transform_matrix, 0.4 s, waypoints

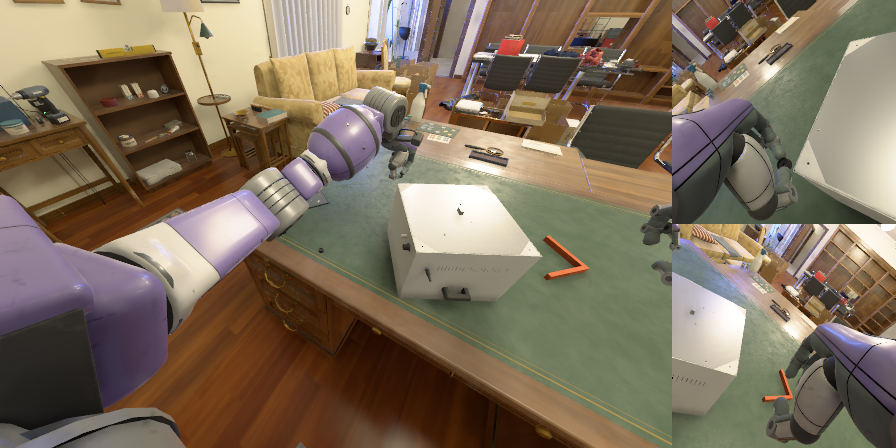R 545 -216 312, 20 0 -98, 96 18 20, 15, tips 17 26 107, 17 68 108, 7 43 74, -10 40 66. L 707 187 216, -1 0 -100, -99 17 1, 4, tips 17 -33 106, 19 -59 108, 6 -44 65, -10 -42 57. Base. Head 32 44. Camera 156 44 557, 61 39 -69, 54 -84 0
right matrix: -0.175 0.964 0.201 0.545 0.984 0.177 0.004 -0.216 -0.032 0.199 -0.980 0.312; gripper: 0.015; thumb: 0.017 0.026 0.107; index: 0.017 0.068 0.108; middle: 0.007 0.043 0.074; ring: -0.010 0.040 0.066
left matrix: -0.166 -0.986 -0.007 0.707 -0.986 0.166 0.002 0.187 -0.001 0.007 -1.000 0.216; gripper: 0.004; thumb: 0.017 -0.033 0.106; index: 0.019 -0.059 0.108; middle: 0.006 -0.044 0.065; ring: -0.010 -0.042 0.057
base: 0.000 0.000 0.000
head: 0.567 0.768

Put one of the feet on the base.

right thumb: 0.017 0.025 0.107
left matrix: -0.166 -0.986 -0.007 0.708 -0.986 0.166 0.002 0.185 -0.001 0.007 -1.000 0.214; gripper: 0.000; thumb: 0.017 -0.035 0.105; index: 0.019 -0.056 0.106; ring: -0.010 -0.042 0.058
